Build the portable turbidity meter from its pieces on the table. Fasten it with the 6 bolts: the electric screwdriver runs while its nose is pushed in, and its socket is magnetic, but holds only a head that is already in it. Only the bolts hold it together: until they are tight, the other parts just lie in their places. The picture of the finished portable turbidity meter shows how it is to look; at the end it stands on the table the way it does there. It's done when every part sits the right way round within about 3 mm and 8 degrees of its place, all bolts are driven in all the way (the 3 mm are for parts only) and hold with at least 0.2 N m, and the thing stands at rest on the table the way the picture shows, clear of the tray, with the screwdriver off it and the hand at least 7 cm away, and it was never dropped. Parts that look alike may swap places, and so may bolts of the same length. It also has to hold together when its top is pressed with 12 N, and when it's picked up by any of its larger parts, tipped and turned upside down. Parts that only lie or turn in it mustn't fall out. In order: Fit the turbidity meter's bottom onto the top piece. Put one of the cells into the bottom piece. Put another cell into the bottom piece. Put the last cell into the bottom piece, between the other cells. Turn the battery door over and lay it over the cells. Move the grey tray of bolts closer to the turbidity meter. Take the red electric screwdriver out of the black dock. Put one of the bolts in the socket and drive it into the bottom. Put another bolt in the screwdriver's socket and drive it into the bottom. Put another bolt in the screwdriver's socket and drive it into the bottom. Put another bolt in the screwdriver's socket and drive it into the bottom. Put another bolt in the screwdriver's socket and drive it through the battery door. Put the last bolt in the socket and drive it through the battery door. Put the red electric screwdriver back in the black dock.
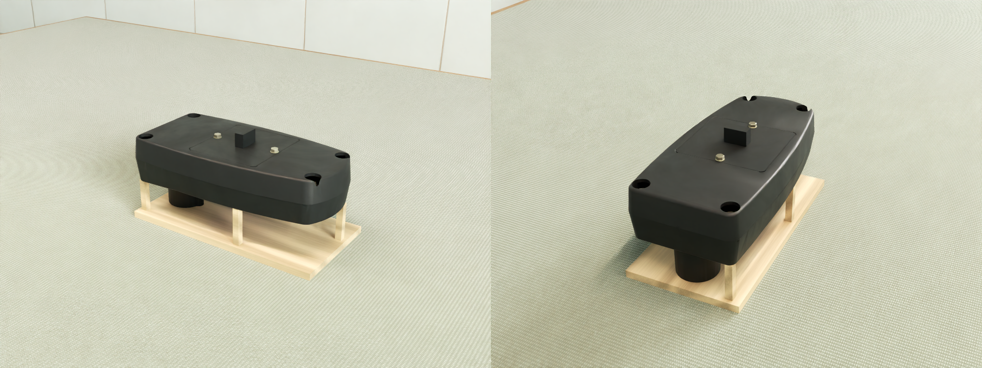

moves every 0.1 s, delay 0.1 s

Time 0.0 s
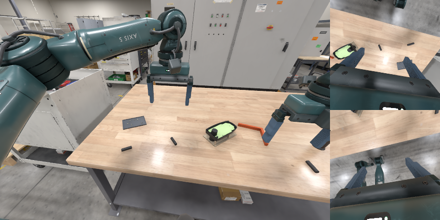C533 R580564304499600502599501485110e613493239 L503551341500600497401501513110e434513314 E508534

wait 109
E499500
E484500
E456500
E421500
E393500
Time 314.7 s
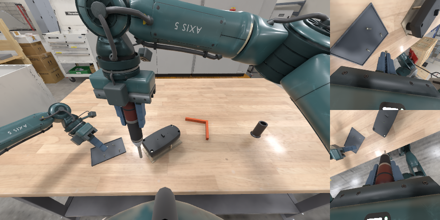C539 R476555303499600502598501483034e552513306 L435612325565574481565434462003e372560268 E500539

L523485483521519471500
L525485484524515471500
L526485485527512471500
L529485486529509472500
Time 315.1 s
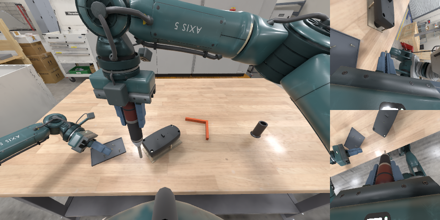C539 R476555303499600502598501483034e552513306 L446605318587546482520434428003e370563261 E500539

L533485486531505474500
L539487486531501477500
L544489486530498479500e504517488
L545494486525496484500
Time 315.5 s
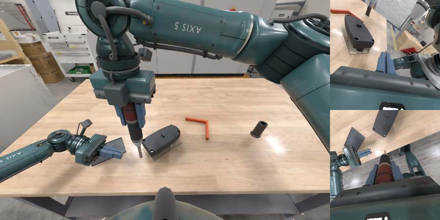C539 R476555303499600502598501483034e552513306 L461599312598517491496471404003e370569254 E500539

L542498487519495490500
L530500490512497494500
L518501494507498497500
L508500497
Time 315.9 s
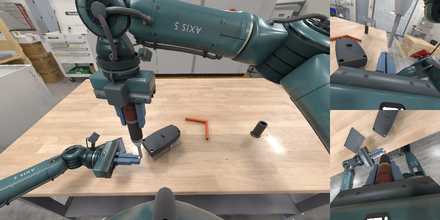C539 R476555303499600502598501483034e552513306 L476598307600504499499495400003e374577251 E500539

L502500499501500500500
hold
hold
hold
hold
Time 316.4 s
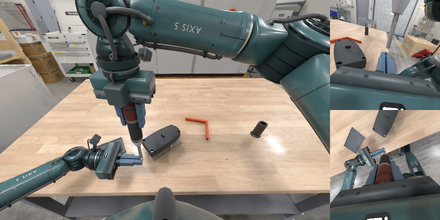C539 R476555303499600502598501483034e552513306 L478598306600503499499497400003e374579251 E500539

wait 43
R500500500
R500503501
R499506501
R499506500
R500506499
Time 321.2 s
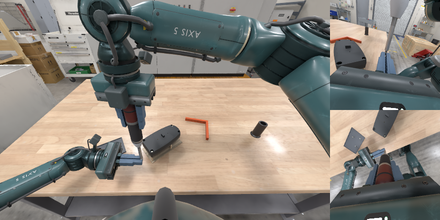C539 R476557304499600502598501483034e552514307 L478598306600503499499497400003e374579251 E500539

R501506500
R500506500 L500498500500500499500
R500505500
hold
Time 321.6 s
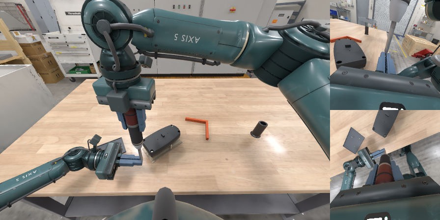C539 R476559304499600502598501483034e552515307 L477598306600504499499497400003e374579251 E500539

R500503500 L501497500
R500504500
hold
L500498500500500499509
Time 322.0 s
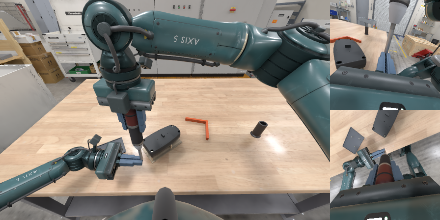C539 R476560304499600502598501483034e552515307 L478598306600504499499497400003e374579251 E500539

R500503500
L500498500
hold
hold
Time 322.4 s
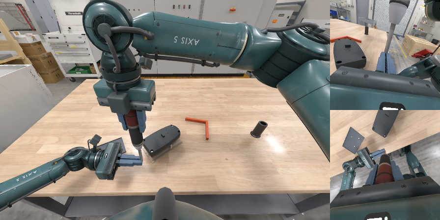C539 R476560304499600502598501483034e552515307 L478598306600503499499497400003e374579251 E500539

hold
hold
hold
R500499500500500500500 L500500500500500500500
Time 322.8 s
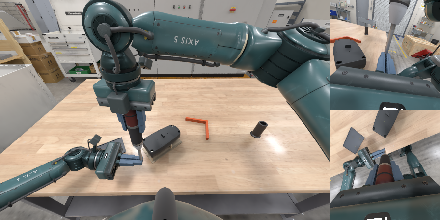C539 R476560304499600502599501483034e552515307 L478598306600504499499497400003e375579251 E500539

hold
hold
hold
hold
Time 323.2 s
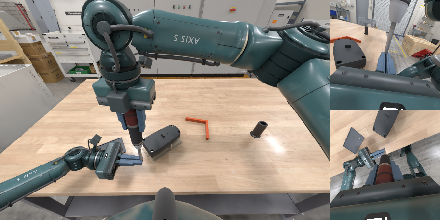C539 R476560304499600502599501483034e552515307 L478598306600504499499497400003e374579251 E500539

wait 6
L500499500500500500514
R500499500 L500499500500500500509
R500497499
R500497499
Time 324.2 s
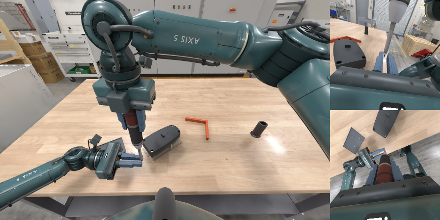C539 R476559304499600502598501483034e552515307 L478598306600504499499497400012e374579251 E500539

hold
hold
R500498500
R500493500
R501488501
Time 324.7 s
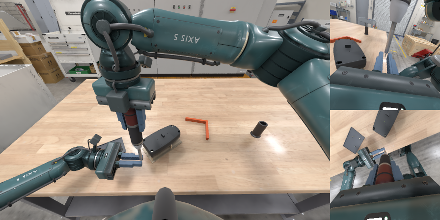C539 R476559304499600502598501483034e552515307 L478598306600504499499497400012e374579251 E500539

R507489509 L495500500
R516492518 L490499501
R523496527 L488493505499500502500
R528499532 L492486509498501505500
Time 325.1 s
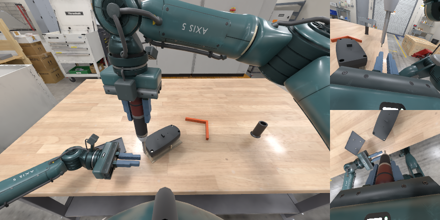C539 R481555309499600502599502483034e555514307 L475598307600504499499497400012e374578250 E500539

R530503534500500499500e525501498 L506486518496502511500
R530504534e524495496 L521490527495502517500
R530504534 L527495534495500520500
R530505534 L525500537497497521500
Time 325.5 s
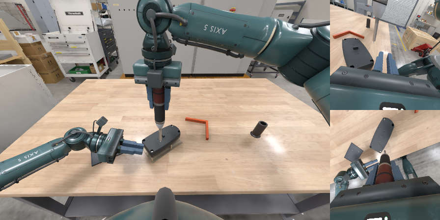C539 R494557324499600502599501483034e566515306 L480593316597523496498491400012e374574260 E500539

R530508534 L519507540500494521500
R530509533501500500500 L513513543502492521500
R527512529 L508518540503492518500
R523514525 L503520534504492515500
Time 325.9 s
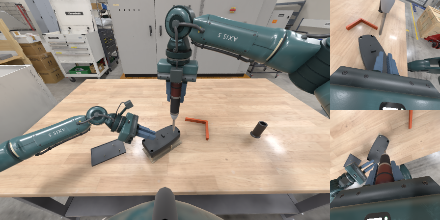C539 R507561338499600502599501483034e574519306 L488596333586551504509492401012e383569280 E500539

R515514518 L500519522503494510500
R508511510 L499515511502497505500
R503505504 L499512505
R501501501 L500509502501499500500
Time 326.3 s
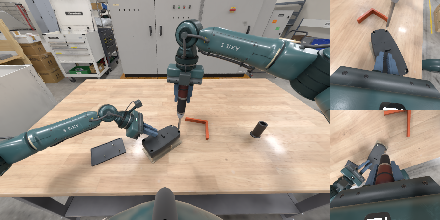C539 R513567345499600502599501483034e577523306 L488604342578562512517498401012e389568286 E500539

L500508500
L500508500
hold
L499505499499500501500
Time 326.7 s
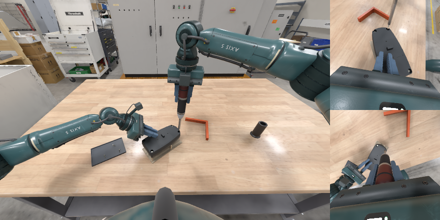C539 R513567345499600503599501483034e577523306 L488606343578561513517499402012e389569286 E500539

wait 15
R500500500
R500505500
R501509500
R501509500
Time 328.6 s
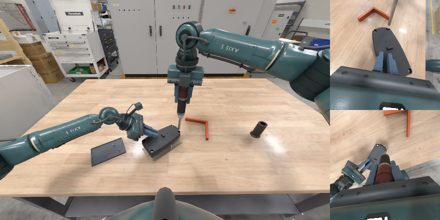C539 R513568345499600503599501483034e578524306 L488606343578561513517499402012e389569286 E500539

R500507501
R500505501
R500504501
hold
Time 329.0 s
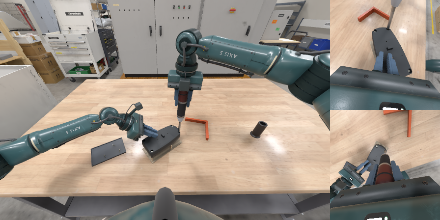C539 R513572345499600503599501483034e578526306 L488606343578561513517499402012e389569286 E500539

hold
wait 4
R500500500
R500503500 L500506499
R500505500 L500507499
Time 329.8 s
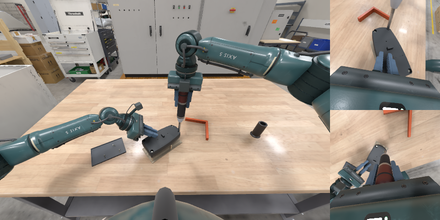C539 R513573345499600502599501483034e578526306 L488606343578561513517499402012e389569286 E500539

R500507501
R500508501 L499508499
hold
hold
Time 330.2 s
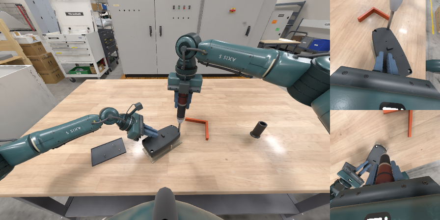C539 R513574345499600503599501483034e578527307 L488606343578561513517499402012e389570286 E500539

R500506501 L499509499
hold
R500506501
R500506501
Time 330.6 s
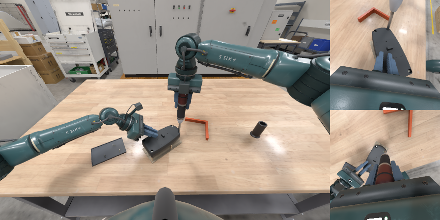C539 R513574345499600503599501483034e578527307 L488606343579560513518499402012e389570286 E500539

R500507501 L499508499
hold
hold
L499509500
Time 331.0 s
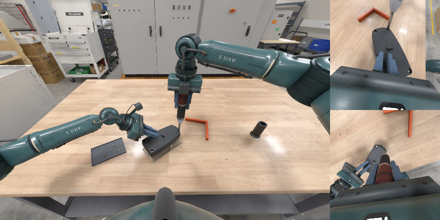C539 R513575345499600503599501483034e578527307 L488606343579560513518499402012e389570286 E500539

hold
R500507501
L499508499
hold
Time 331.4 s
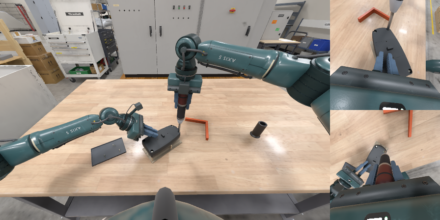C539 R513575345499600503599501483034e578527307 L488606343579560513518499402012e389570287 E500539

L499509499
R500507501
hold
hold
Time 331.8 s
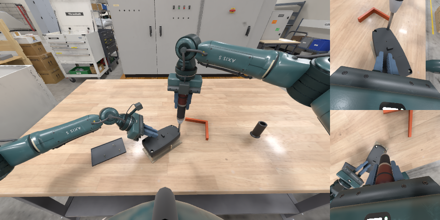C539 R513575345499600503599501483034e578527307 L488606343579560513518499402012e389570286 E500539

hold
R500507501
hold
hold
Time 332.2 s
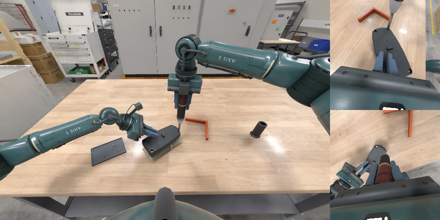C539 R513575345499600503599501483034e578527307 L488606343579560513518499402012e389570286 E500539

R500507501
R500507501500500500500
hold
hold
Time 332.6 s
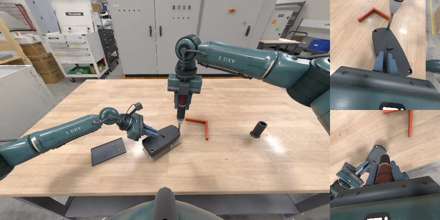C539 R513575345499600503599501483034e578527307 L488606343579560513518499402012e389570286 E500539

R500507501
L499508499
R500507501
L499509499
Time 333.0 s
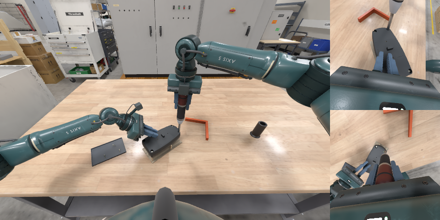C539 R513575345499600503598501483034e578527307 L488606343579560513518499402012e389570286 E500539

hold
hold
hold
hold
